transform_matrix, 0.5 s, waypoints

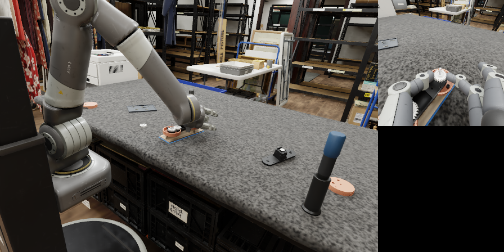R 529 -155 62, 79 42 -45, 47 -88 0, 26, tips 0 -28 175, 30 94 177, 0 21 176, -30 95 176. Base. Camera -236 -680 427, 75 53 -40, 60 -80 7
matrix: 0.399 0.473 0.786 0.529 0.219 -0.881 0.419 -0.155 0.891 0.005 -0.455 0.062; gripper: 0.026; thumb: 0.000 -0.028 0.175; index: 0.030 0.094 0.177; middle: 0.000 0.021 0.176; ring: -0.030 0.095 0.176
base: 0.000 0.000 0.000

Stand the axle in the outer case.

matrix: 0.415 0.477 0.774 0.529 0.212 -0.879 0.427 -0.155 0.884 -0.013 -0.466 0.057; gripper: 0.010; thumb: 0.000 -0.015 0.171; middle: 0.000 0.004 0.169; ring: -0.030 0.094 0.176
